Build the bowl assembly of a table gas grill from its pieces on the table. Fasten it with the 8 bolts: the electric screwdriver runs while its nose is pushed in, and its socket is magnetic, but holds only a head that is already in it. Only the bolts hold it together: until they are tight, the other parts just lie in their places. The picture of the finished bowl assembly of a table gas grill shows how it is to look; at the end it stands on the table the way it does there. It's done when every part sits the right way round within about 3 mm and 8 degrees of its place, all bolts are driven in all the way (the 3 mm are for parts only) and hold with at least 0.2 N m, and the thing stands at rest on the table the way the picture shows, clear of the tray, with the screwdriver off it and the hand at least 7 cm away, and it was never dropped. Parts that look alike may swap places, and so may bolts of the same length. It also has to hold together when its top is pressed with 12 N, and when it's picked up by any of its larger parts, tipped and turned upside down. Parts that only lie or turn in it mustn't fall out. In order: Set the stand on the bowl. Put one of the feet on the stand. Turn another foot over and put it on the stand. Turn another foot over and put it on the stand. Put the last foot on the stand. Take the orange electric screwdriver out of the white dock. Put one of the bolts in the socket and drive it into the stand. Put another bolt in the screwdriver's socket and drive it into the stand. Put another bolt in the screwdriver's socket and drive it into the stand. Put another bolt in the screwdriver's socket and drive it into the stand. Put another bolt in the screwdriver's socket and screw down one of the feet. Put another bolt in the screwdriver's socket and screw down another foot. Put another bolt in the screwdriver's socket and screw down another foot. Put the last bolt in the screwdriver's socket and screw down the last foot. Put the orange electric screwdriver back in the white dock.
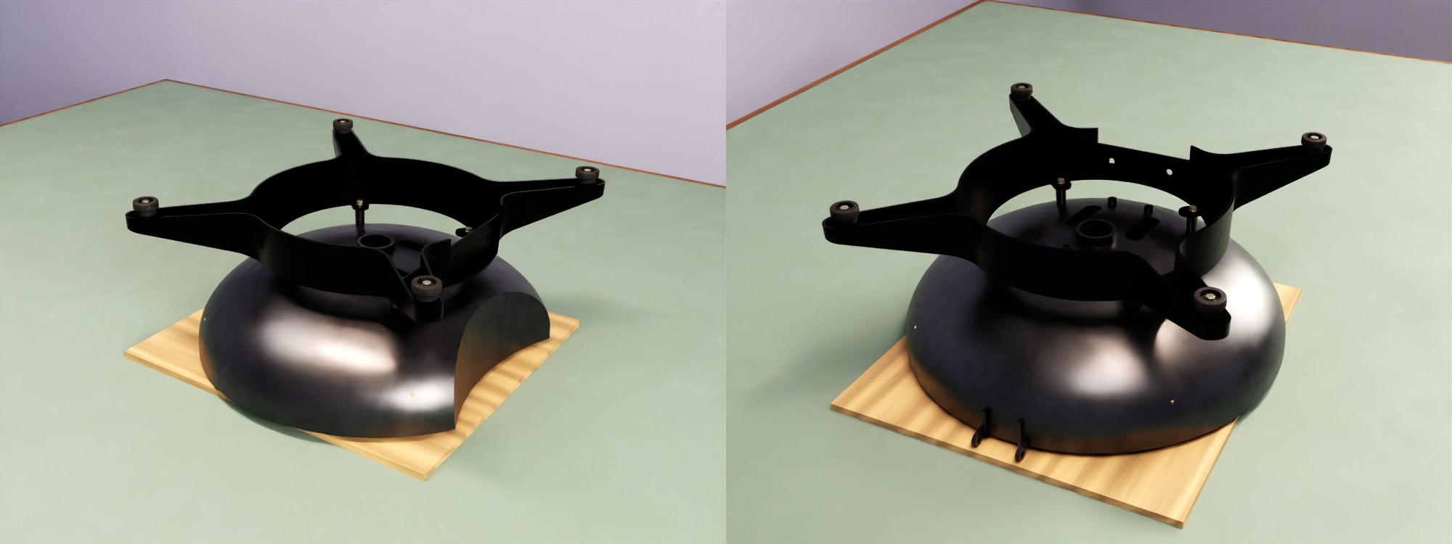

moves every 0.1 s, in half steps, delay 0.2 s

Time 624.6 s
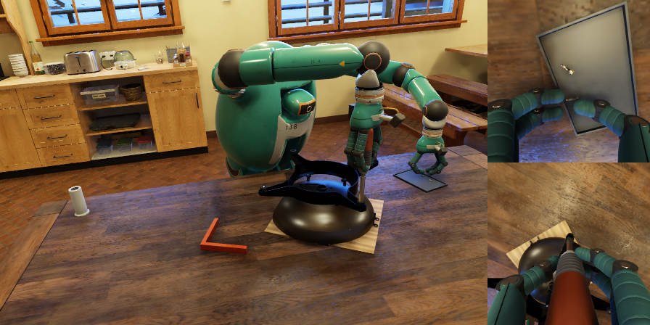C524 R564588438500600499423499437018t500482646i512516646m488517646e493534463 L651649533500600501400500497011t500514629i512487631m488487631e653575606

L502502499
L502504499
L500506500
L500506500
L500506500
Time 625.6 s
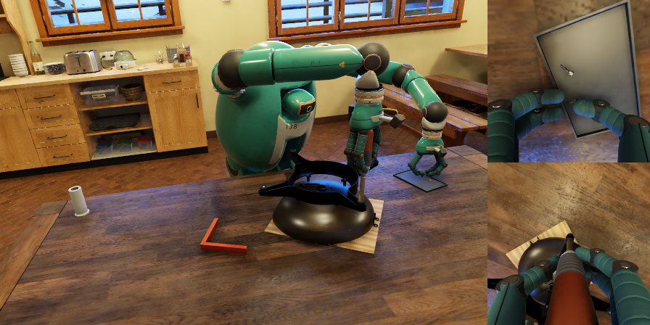C524 R564589438501600498423499437018t500482646i512516646m488517646e493534463 L651651533500600500400500497010t500514629i512487631m488487631e653576605

hold
hold
hold
hold
Ri500488495m500482493 L501502497
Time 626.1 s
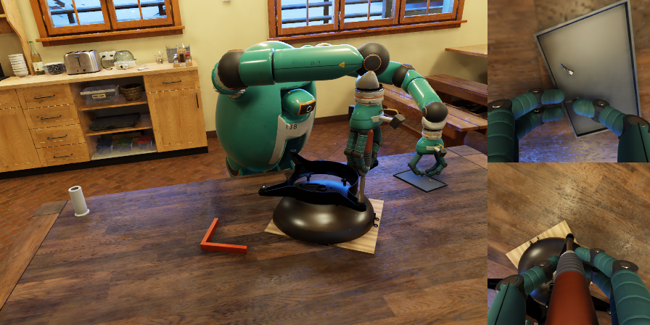C524 R564589438500600499423499437018t500482646i512516646m488517646e493534463 L651650533500600501400500497010t500514629i512487631m488487631e653576605

R502510499t500520491m500482493 L502502495
R502512499i500487495 L501502493
Rm500481493 L502502490t500501501
Ri500486494 L501502488
Rt500521491 L501504488
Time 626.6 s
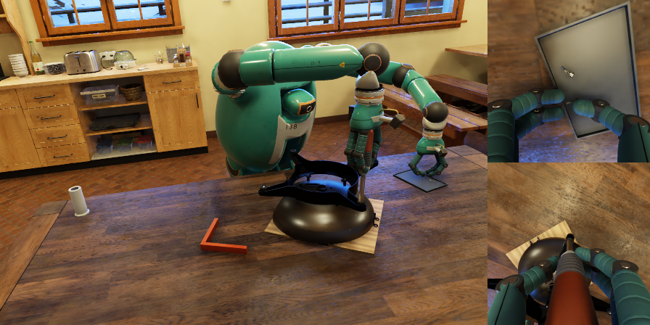C524 R564589438501600499423500437018t500482646i512516646m488518646e493534463 L651650532500600501400500496010t500514629i512487631m488487631e653576605

L502502490
L502502490
L502502490
R499512498
hold
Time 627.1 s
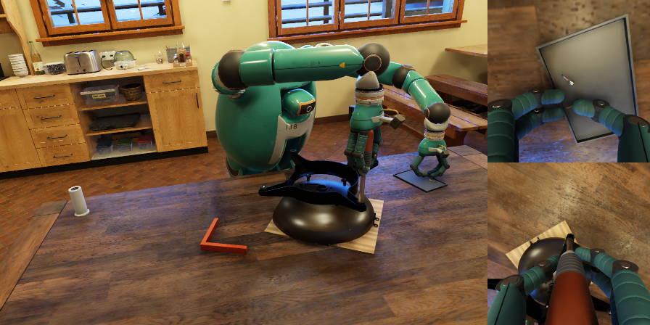C524 R564589438500600499423499437018t500482646i512516646m488518646e493534463 L652651529500600501400500496010t500514629i512487631m488487631e652577602

hold
hold
hold
Lt500499500
L500496500
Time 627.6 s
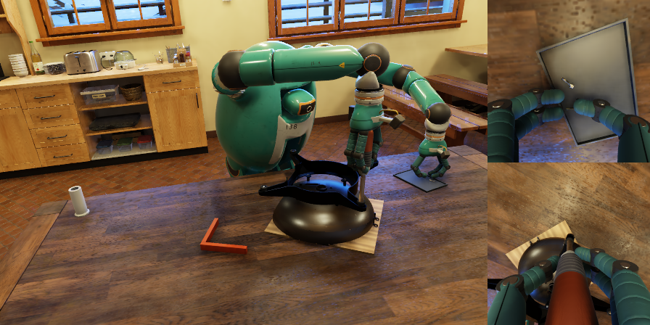C524 R564589438501600499423500437018t500482646i512516646m488518646e493534463 L652651529500600501400500497011t500514630i512487631m488487631e652577602

L500488500t500500499
L498478501502502495500
L495474503505506487500
L495476504508508483500
L495480504508508483500
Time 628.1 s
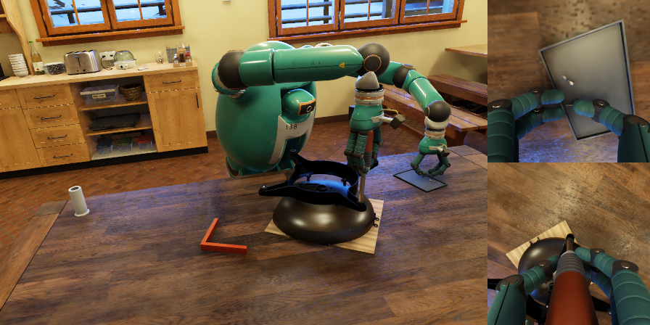C524 R564589438501600499423500437018t500482646i512516646m488518646e493534463 L651648529501600501400501497010t500514629i512487631m488487631e653575602

L495488503508506488500
L496494500506504493500
L499498498503502497500
hold
hold
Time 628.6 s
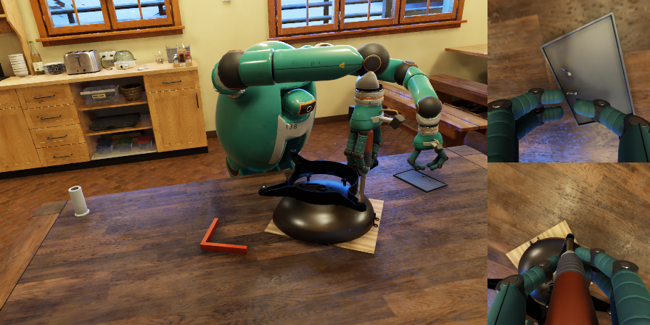C524 R564589437501600499423500437018t500482646i512516646m488518646e493534463 L650643530514599506401514504010t500514629i512487631m488487631e653572599

hold
hold
hold
hold
hold
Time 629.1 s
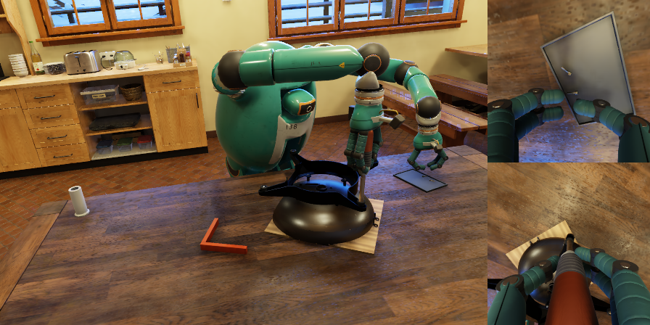C524 R564589438501600499423500437018t500482646i512516646m488518646e493534463 L650643530515599507401514504010t500514629i512487631m488487631e653572599

hold
hold
hold
hold
hold
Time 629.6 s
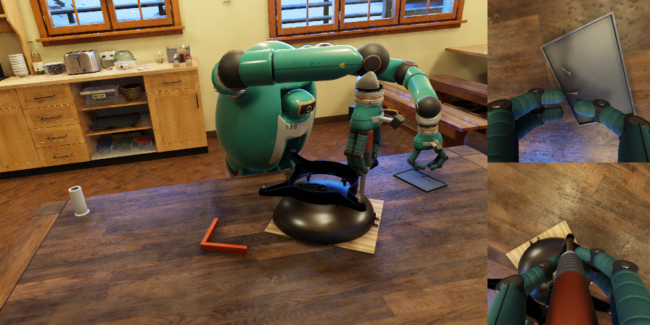C524 R564589438501600499423500437018t500482646i512516646m488518646e493534463 L650643530514599507401514504010t500514629i512487631m488487631e653572599

hold
hold
hold
L500492500
L500478500
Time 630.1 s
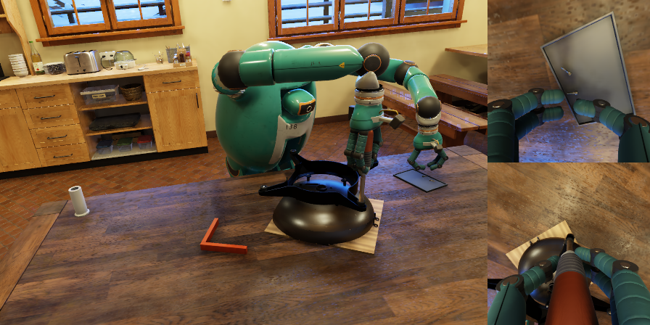C524 R564589438501600499423500437018t500482646i512516646m488518646e493534463 L650643530514599507401514504010t500514629i512487631m488487631e653572599

L499466498t500506500i500494500m500494500
L497460497499502503500
L493460499498502505500t500507500i500493500m500493500
L491464500499504507500t500510502i500490500m500490500
L491468500499504507500t500506501i500494500m500494500
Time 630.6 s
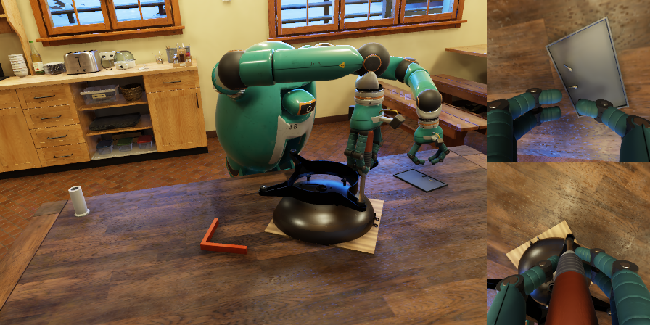C524 R564589437501600499423500437018t500482646i512516646m488518646e493534463 L650637530514599506401514504018t500518629i512483631m488483631e654569600

L491474500497502508500t500511501i500488501m500488501
L489476501497502508500t500504499i500496500m500496500
L490476502499504507500t500508502i500490505m500490505
L492476502499504507500t500503500i500497499m500497499
L491476500497504508500t500506506i500490510m500490510
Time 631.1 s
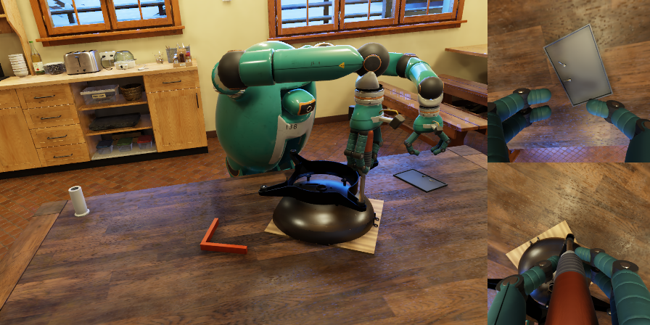C524 R564589438501600499423500437018t500482646i512516646m488518646e493534463 L647628531507600503400507507042t500530630i512471631m488471631e655565602

L492478497497504508500t500506508i500491510m500491510
L495480498498502505500t500517513i500484512m500484512
L495486498500502504500t500506506i500497504m500497504
L497492499499502503500t500511506i500493503m500493503
L499496498499500503500t500511502i500489501m500489501
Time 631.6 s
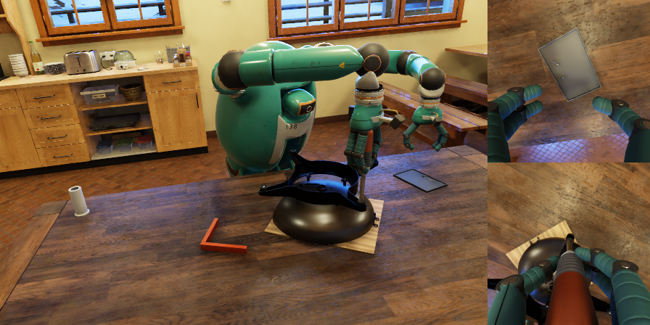C524 R564589437501600499423500437018t500482646i512516646m488518646e493534463 L645622531501600501401501510068t500541640i512456644m488456644e655563604

Lt500512501
Lt500508500
Li500497500m500497500
hold
hold
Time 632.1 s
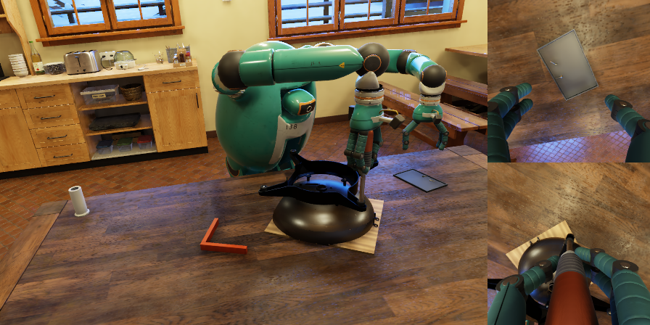C524 R564589438501600499423500437018t500482646i512516646m488518646e493534463 L644620531500600501401500511097t500558645i512443646m488443646e655562604

hold
hold
hold
hold
hold
hold
hold
hold
hold
hold
hold
hold
hold
hold
hold
hold
hold
hold
hold
Ri500486495
hold
hold
hold
Rt500520491
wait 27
Lt500498500i500501500m500501500
L502504499500502500500t500488500i500510500m500510500
L503508501501506497500t500486500i500513500m500512500
L505512502500508496500t500490500i500513499m500512499
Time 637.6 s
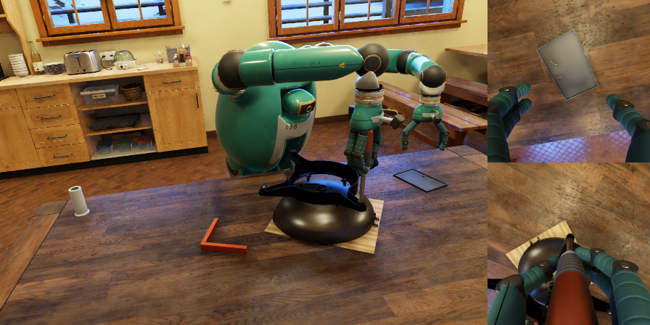C524 R564589437501600499423500437018t500482646i512516646m488518646e493534463 L644620531500600500401500511098t500558645i512443646m488443646e655562604

L507518501499512494500t500495500i500512492m500512492
L510522502501516493500t500497499i500513486m500513487
L511522504501516493500t500496496i500512486m500512486
L512522503500516491500t500493492i500510491m500511491
L512524503500516491500t500491488i500510497m500511496
